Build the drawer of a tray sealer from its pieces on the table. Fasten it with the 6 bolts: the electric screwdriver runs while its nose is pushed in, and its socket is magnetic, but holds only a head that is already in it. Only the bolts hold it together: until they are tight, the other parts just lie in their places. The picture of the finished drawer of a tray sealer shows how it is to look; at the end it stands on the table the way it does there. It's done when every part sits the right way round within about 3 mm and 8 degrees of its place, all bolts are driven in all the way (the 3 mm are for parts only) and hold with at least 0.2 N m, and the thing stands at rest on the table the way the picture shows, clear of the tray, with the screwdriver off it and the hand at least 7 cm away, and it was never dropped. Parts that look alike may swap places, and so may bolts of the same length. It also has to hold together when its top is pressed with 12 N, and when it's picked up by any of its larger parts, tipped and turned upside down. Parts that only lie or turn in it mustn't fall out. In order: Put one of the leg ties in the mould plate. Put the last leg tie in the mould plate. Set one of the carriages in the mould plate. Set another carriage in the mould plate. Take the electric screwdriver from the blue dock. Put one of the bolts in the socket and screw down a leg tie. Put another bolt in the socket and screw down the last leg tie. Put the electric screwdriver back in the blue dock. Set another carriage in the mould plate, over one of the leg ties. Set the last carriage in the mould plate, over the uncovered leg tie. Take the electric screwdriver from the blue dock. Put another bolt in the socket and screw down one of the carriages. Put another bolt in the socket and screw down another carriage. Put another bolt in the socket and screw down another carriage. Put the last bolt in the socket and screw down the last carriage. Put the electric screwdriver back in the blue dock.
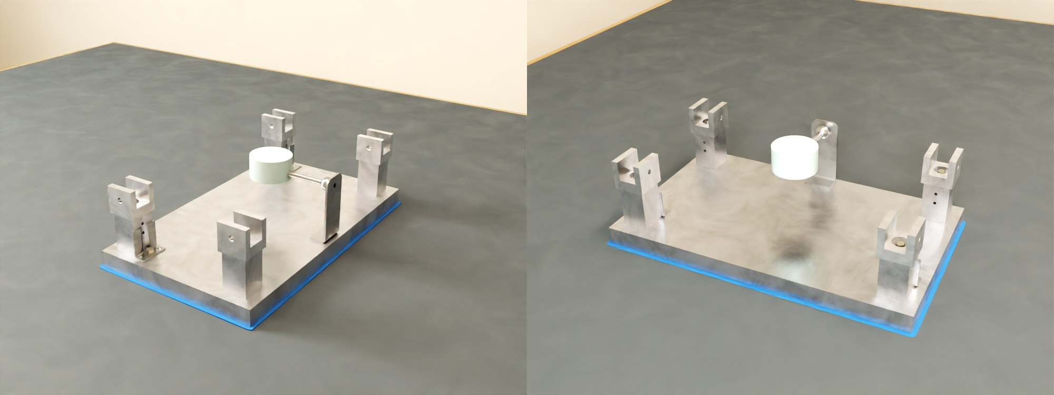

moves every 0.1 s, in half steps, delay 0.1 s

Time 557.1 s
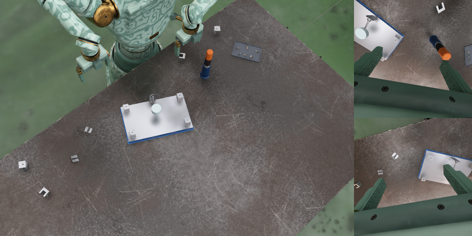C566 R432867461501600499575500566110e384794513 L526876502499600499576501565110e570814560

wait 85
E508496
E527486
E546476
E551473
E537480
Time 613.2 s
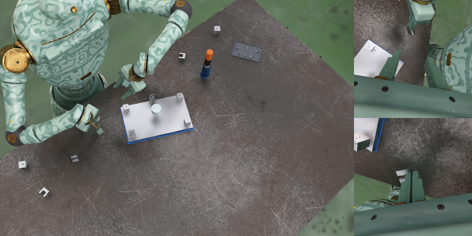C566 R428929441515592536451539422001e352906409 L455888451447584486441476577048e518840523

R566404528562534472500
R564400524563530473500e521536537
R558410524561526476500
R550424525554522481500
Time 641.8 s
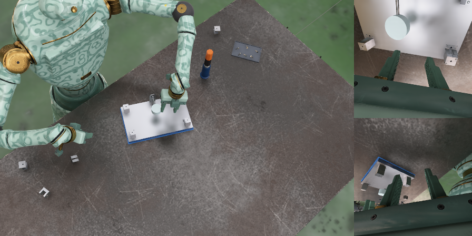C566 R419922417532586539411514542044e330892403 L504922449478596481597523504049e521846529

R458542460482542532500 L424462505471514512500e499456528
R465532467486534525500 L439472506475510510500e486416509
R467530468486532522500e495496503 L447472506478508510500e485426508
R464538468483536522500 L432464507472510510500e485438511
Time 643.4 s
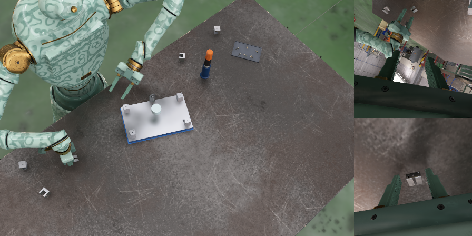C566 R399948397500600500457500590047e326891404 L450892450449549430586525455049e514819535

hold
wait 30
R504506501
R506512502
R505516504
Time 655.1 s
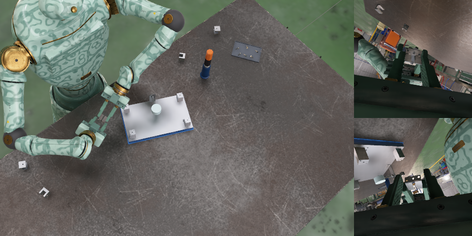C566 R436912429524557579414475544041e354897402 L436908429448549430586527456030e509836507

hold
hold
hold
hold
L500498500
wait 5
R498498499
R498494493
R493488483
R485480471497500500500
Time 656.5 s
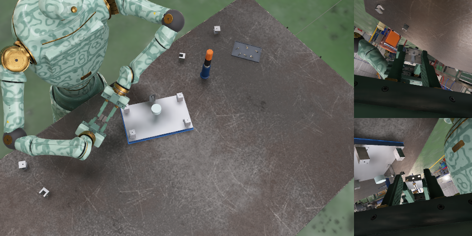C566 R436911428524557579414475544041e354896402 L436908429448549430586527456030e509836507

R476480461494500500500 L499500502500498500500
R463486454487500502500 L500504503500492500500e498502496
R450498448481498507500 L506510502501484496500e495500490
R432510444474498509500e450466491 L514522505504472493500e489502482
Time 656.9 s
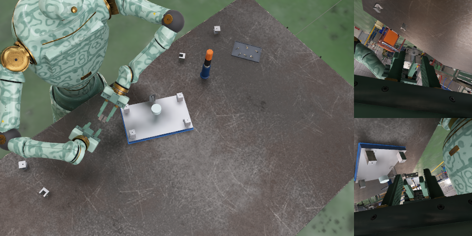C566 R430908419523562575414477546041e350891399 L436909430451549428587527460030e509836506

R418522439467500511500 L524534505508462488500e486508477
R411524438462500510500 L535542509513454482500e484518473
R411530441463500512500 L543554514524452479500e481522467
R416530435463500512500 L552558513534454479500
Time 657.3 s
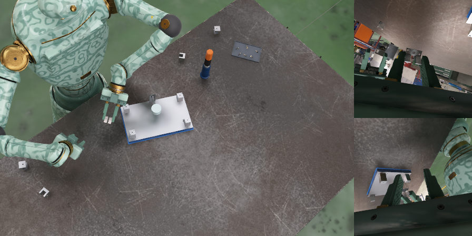C566 R412912405518580557415483551041e337884398 L443917431479558422597520488030e507839502

R421532436463500512500 L555562516542458479500e459486456
R428524445467498511500 L555560516553464482500e453474459
R442518457474498509500 L552560516560472489500e461478466
R460512470481500507500 L549556514565482498500e479500479
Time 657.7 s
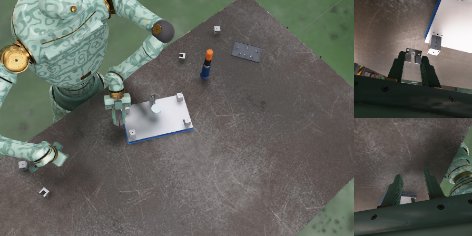C566 R396918393511593535416489554041e324879400 L455930434508582444598505520030e500837494

R475508483488500505500 L542554513566490507500e489520485
R488500492 L533540510560496513500
L522532508549500516500
L514522505535502515500
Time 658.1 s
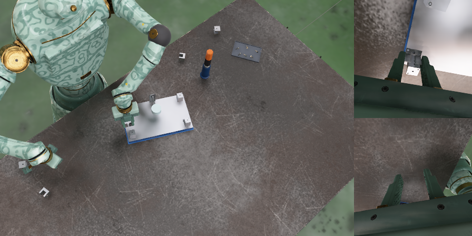C566 R392920389508596528417491554041e320877402 L463941437505599486596499527030e496840490

L510512501522502511500
R500498503
hold
L499500502
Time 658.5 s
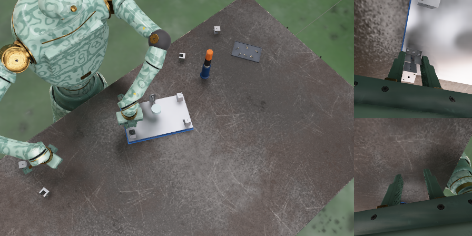C566 R392920389508596528417491554041e320878402 L465943438499600500597501525030e496846489

hold
hold
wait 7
L501500498
L502502494
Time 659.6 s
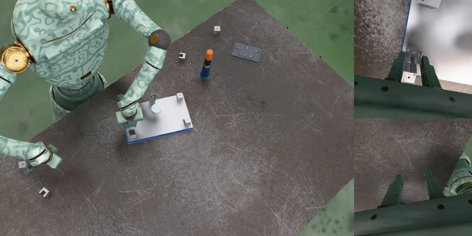C566 R392920389508596528417491554041e320878402 L465944438499600500597501526030e496846489

L505506486501500498500
L506508478
L505510476
L506510481500500500500
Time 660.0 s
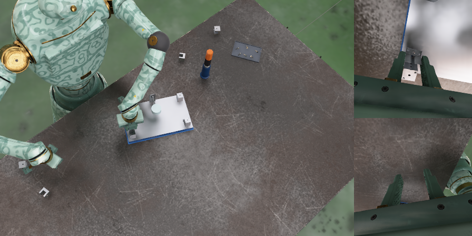C566 R392920389508596528417491554041e320878402 L466945435499600500597501526030e495848488

L504510490
L501508496
L500508497
L501508498
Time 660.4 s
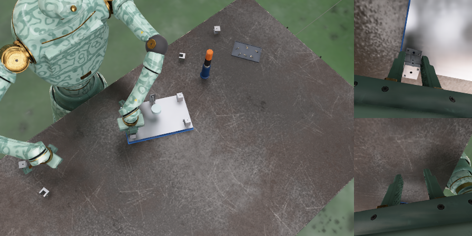C566 R392920389508596528417491554041e320878402 L466947432499600501597501525030e493851487

L500506500
L500506500
L500508500
hold
hold
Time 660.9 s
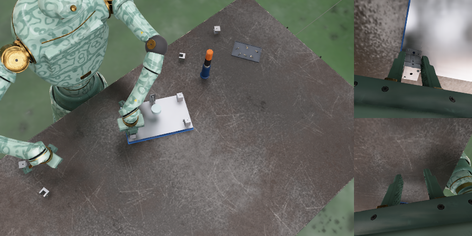C566 R392920389508596528417491554041e320878402 L466948432499600500597501525030e493852486

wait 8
L497504500
L496502502500500500514
L496502502500500500511
hold
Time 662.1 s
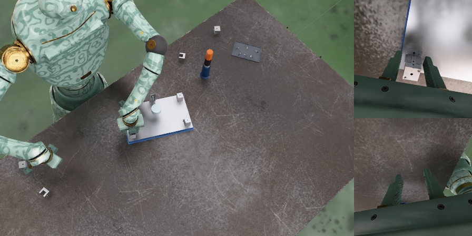C566 R392920389508596528417491554041e320878402 L466948432499600501597501525044e493852486

hold
hold
hold
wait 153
R496502499 L500498500
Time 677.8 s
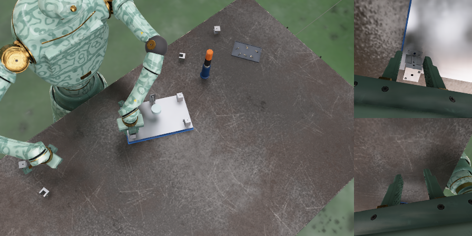C566 R392920389508596528417491554041e320878402 L466948432499600500597501525041e493852486

R491508492497500500500 L502490501
R482518481494502500504 L500480500
R466532465493502499500 L500466500500502500500
R453544454490502499504 L494454500500508500504
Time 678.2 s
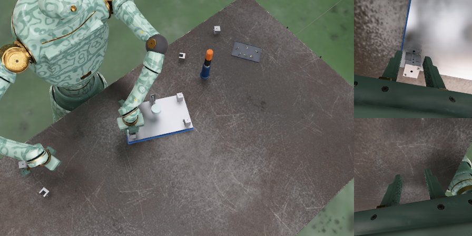C566 R389923386508596526417492555045e319878403 L466945432499600500597501525041e494850487

R444554446486502501500 L486440498498520499500
R439558442485502502500e472512520 L473432498498536496500
R441554446486502501500 L454428495497552495500
R447546454489502501500 L440428493495566493500
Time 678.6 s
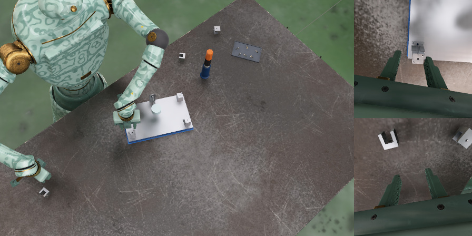C566 R377934375508598517418497557047e313879407 L462932432501600499600499506045e494843488

R461530466492500501500 L434424490497576492500
R477518480494500500505 L434424493498580490505
R492508491 L435424496498582490500e470462489
R497502497 L435426499498582487500
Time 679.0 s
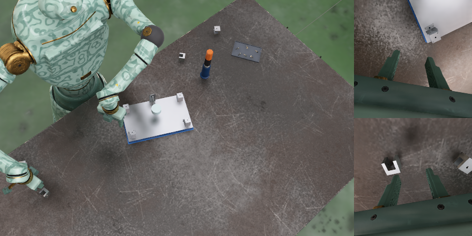C566 R370940368508599512418499557052e310880409 L448916430505600494587492451050e489835486

R500500500497500500497 L439424497499582486500
L442422497501578487500
R500498503500500500500 L448434499501568487500
L457450500502554489503
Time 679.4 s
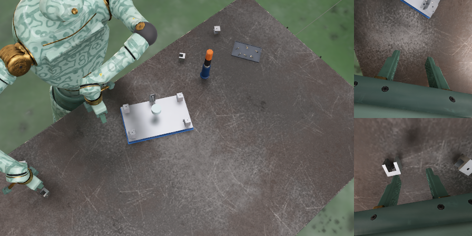C566 R370941368508599511418500557049e309881409 L434899430511599488538485409050e481827484

L469466499502538491500
L482478500500524494495
L493490502
L499496502500502500500
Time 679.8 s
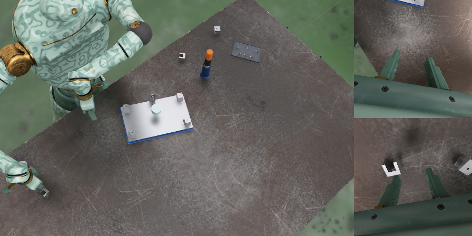C566 R370941368508599512418500557049e309881409 L430893430513598486518484403048e478826483

hold
hold
hold
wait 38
R504498498
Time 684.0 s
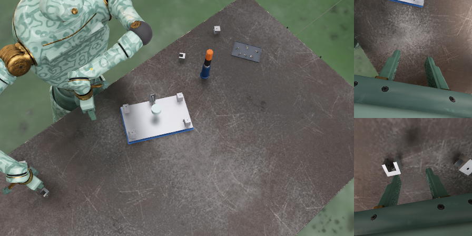C566 R370941368508599512418500557049e309881409 L430893429513598486518484403048e478826483

R512498492
R523502486
R536510481500502500500
R538520480
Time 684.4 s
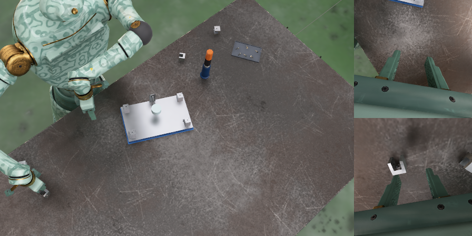C566 R375941365508599512418500558049e315885407 L430893429513598486518484403048e478826483

R530530487
R521536494
R513540501
R506536502
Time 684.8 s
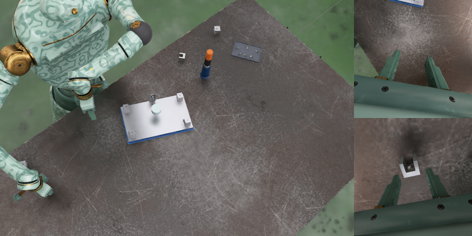C566 R380949363508599512418499558049e321891406 L430893429513598486518484403048e478826483

R500526503
R500518503
R499508502
R500502500
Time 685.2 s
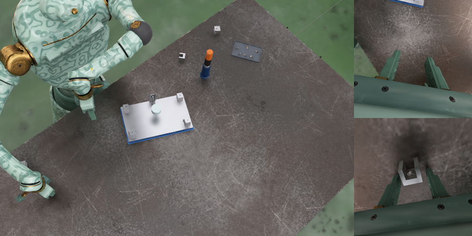C566 R380953363508599512418499558049e322893407 L430893429513598486518484403048e478826483

hold
hold
R499498502500500500460
R499498502500500500460
R500500500500500500461
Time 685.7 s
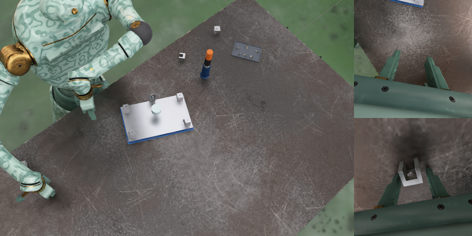C566 R380954363508599512418500558040e322893407 L430893429513598486518484403048e478826483

hold
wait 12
L500500500
R500494500 L501506498
R500486500 L503516497
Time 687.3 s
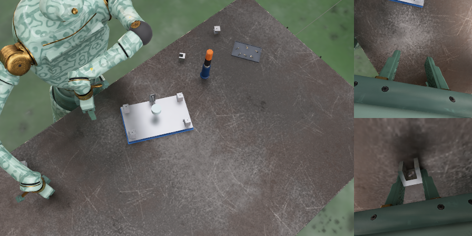C566 R380953363508599512418499558031e322893407 L430894429513598486518484403048e478826483

R503476505503506497500 L503526497
R512470513505514494500 L505532497
R521468524509526489500 L505532497
R534470535515540486500 L504528498
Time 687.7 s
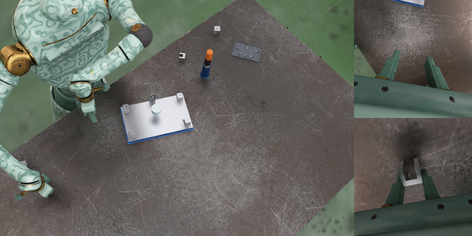C566 R381950364510599513421500562031e320891407 L431899429513598486519484403048e478829482

R544474547523552483500 L500518500
R552478559530562481500
R555478561537566482500 L502500501
R555480561541566483500e484508515
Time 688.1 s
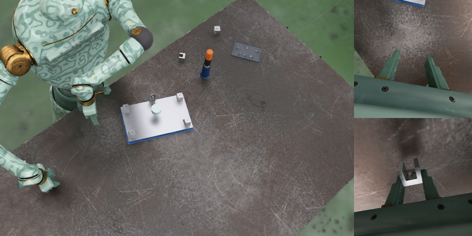C566 R391944375531593522454495589031e315889408 L431903428513598486518484403048e479832481

R555478559546564484500
R554476560547562485500
R551474558550560488500
R548472555553558491500
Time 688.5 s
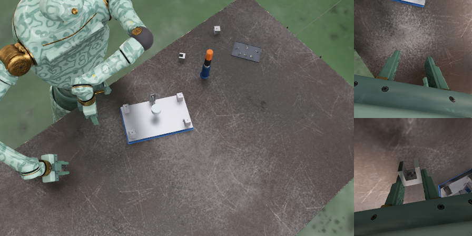C566 R402940388553579531496466594031e312891411 L432903428513598486518484403048e479832481

R545472552556554493500
R542474552559552493500
R540474551562550496500
R537472548564548497500
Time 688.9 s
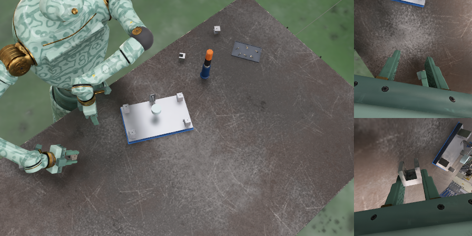C566 R411935398568565535525435572031e310891413 L432903428513598486518484403048e479832481

R537470546565546498500
R538468544565542498500
R537468543568540498500
R534470540569538500500
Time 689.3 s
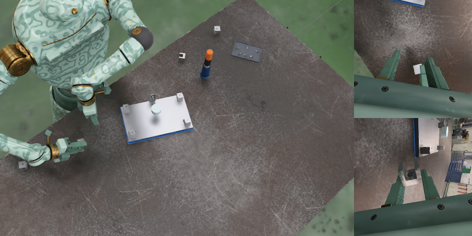C566 R419929408581547536541412523031e309892416 L432903428513598486518484403048e479832481

R532470539569536500500
R531472538571532501500
R529472536572530499500
R528472535572528499500
